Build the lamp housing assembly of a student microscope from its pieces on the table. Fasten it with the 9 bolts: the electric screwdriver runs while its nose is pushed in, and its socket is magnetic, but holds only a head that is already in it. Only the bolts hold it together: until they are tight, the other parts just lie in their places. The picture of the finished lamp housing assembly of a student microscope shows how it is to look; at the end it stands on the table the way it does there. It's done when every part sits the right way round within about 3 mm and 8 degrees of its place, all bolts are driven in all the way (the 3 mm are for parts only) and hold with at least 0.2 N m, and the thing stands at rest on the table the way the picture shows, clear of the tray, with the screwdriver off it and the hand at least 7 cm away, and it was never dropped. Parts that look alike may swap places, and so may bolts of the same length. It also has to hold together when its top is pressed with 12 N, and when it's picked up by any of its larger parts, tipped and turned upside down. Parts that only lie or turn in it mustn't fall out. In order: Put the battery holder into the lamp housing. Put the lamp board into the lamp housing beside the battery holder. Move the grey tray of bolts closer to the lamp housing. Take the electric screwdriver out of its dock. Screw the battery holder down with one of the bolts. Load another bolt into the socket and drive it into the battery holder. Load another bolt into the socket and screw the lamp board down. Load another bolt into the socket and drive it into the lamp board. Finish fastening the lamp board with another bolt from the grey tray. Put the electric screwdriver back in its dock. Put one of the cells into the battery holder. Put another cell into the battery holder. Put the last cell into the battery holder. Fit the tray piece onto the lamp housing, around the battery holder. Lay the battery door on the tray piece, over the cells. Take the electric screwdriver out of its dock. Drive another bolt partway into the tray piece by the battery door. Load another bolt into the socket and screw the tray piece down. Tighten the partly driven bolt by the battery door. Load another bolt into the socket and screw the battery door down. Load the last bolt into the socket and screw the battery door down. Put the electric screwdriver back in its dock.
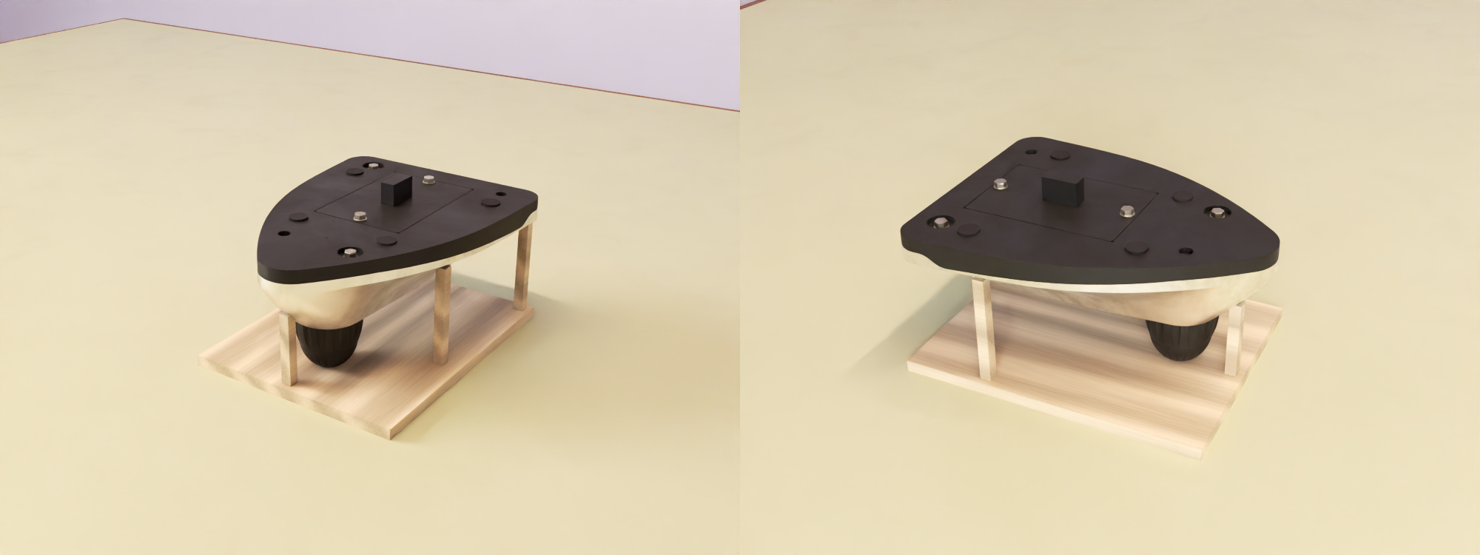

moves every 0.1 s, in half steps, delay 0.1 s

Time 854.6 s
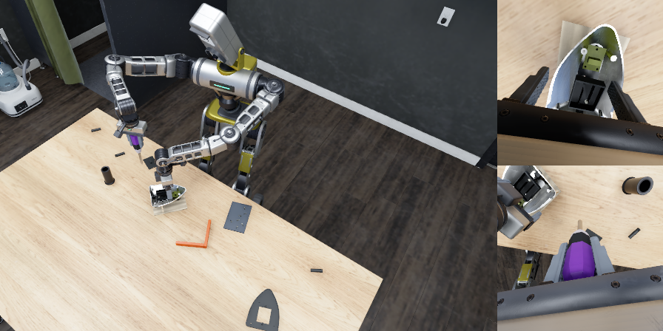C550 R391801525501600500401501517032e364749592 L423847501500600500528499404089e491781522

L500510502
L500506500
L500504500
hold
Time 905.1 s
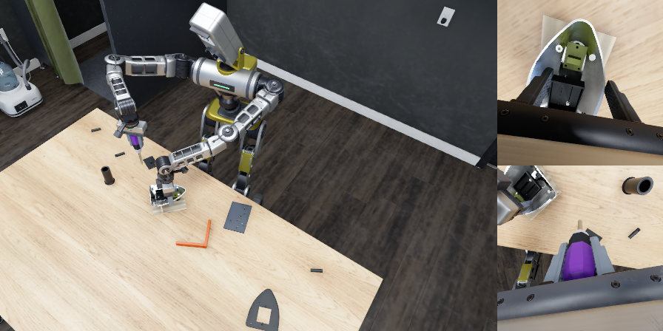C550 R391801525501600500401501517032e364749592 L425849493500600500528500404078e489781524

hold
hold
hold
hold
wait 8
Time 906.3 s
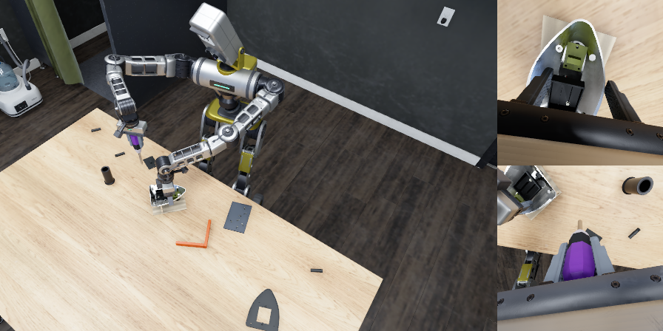C550 R391801525501600500401501517032e364749592 L425849493500600500528500404078e489781524

hold
hold
hold
hold
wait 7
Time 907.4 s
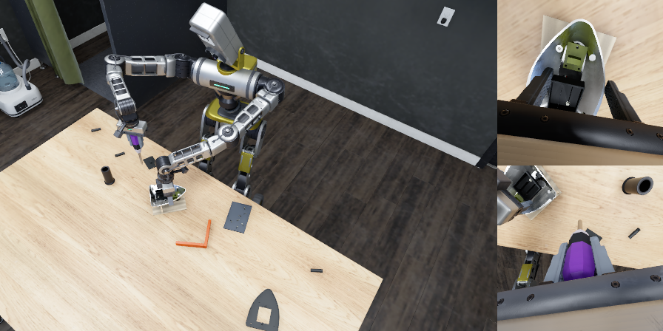C550 R391801525501600500401501517032e364749592 L425849493500600500528500404078e489781524

hold
hold
hold
hold
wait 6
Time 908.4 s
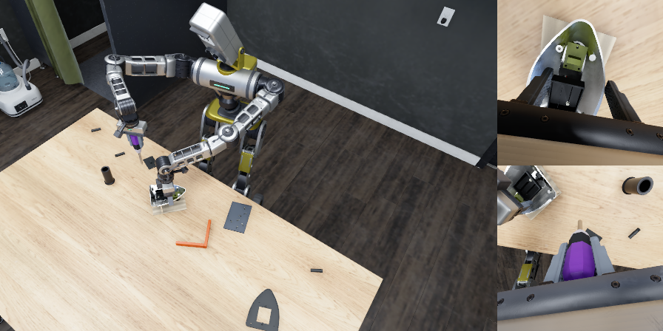C550 R391801525501600500401501517032e364749592 L425849493500600500528500404078e489781524

hold
hold
hold
hold
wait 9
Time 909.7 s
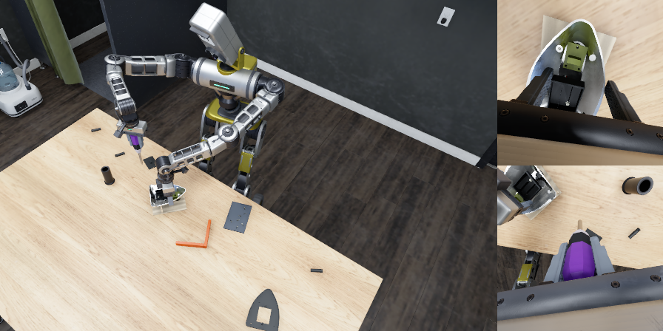C550 R391801525501600500401501517032e364749592 L425849493500600500528500404078e489781524

hold
hold
hold
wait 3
L500502500500500500514
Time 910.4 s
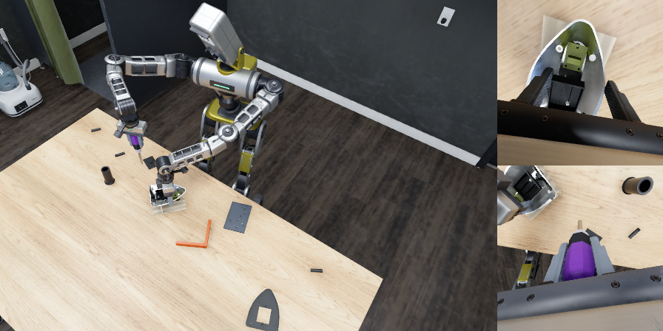C550 R391801525501600500401501517032e364749592 L425849493500600500528500404078e489781524

L500502500500500500509
L500500500
hold
hold
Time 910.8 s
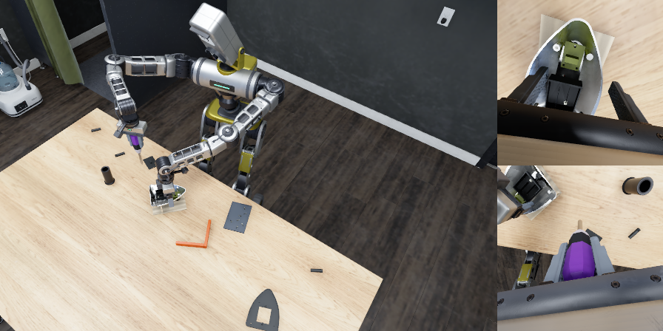C550 R391801525501600500401501517032e364749592 L425849493500600500528500404091e489781524

hold
hold
hold
hold
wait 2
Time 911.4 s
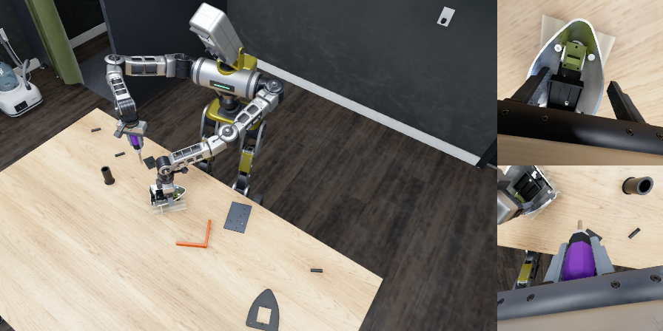C550 R391801525501600500401501517032e364749592 L425849493500600500528500404087e489781524

hold
hold
L500494502
L500488502
L500480500
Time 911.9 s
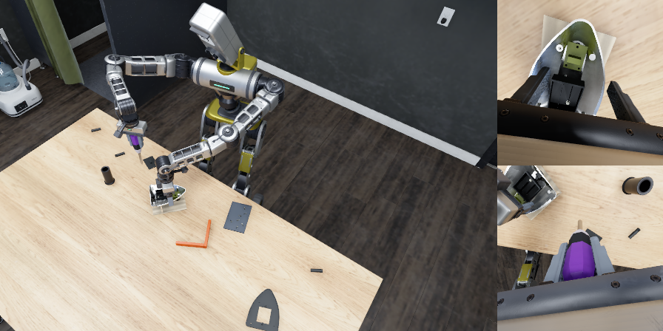C550 R391801525501600500402501517032e364749592 L425848493500600500528500404087e489781524

L500474500
L500470500
L500468498500498502496
L502470498502488504500
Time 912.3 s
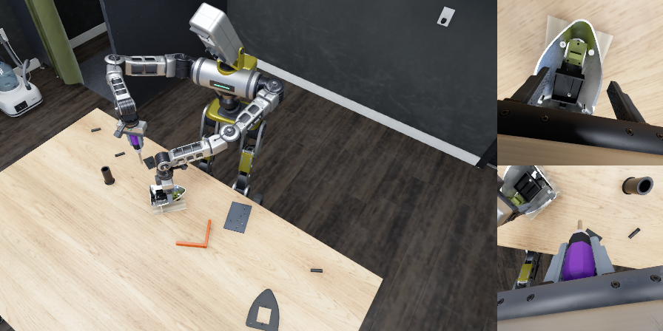C550 R391801525501600500401501517032e364749592 L425843493500600500528500404087e490779522

L502470498504476508492
L498474496509460514500e531492477
L494478494515446519492
L494484494519438521500
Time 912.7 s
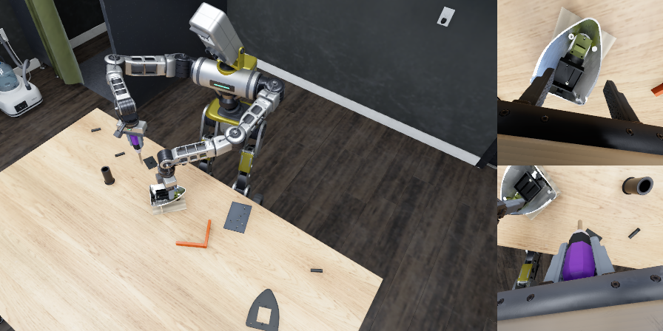C550 R391801525501600500401501517032e364749592 L425836493491600504550508414066e496777517

L496490494523434521491
L496492494525432521500
L496496494529432521488
L496498494533434519500e542524488
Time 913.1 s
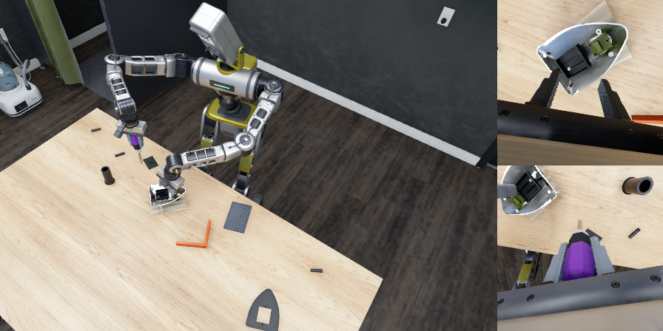C550 R391801525501600500401501517032e364749592 L423834491471595512582531452046e505780513

L498500494537436516492
R502498498 L498502494541438516500
R508500492 L500502492545438514492
R521506479 L500502492547442512500
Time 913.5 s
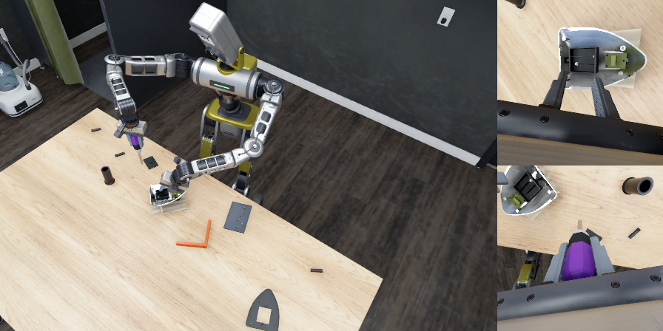C550 R391801525501600500402501517032e364749592 L423834490451585519587548507029e514787511

R535512467 L500502492549444512487
R552518450 L502504492553446512500
R563520437 L504506490554448510493e524528507
R571524433 L504512490558452510500
